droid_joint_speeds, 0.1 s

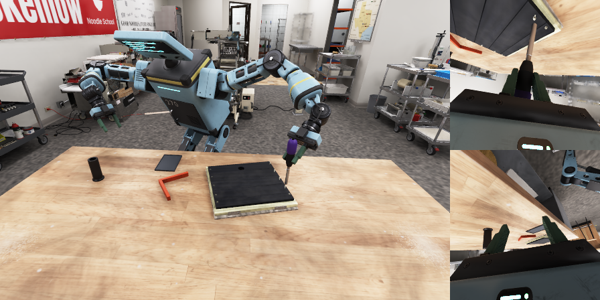R joints -40 117 62 121 -60 47 131, 438 -180 114, 0 62 -79, -100 0 0, 70. L joints 49 122 -77 74 26 59 70, 309 753 172, 74 -20 -64, 25 97 0, 29. Torso joints 338. Base. Camera 1051 961 594, -73 -49 -47, -56 83 1

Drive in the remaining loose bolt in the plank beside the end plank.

[0.00, -0.01, 0.00, 0.00, 0.00, 0.00, 0.00, 0.37, 0.01, -0.01, -0.02, 0.00, -0.01, 0.02, -0.03, 1.00, 0.000, 0.000, 0.000, 0.00]
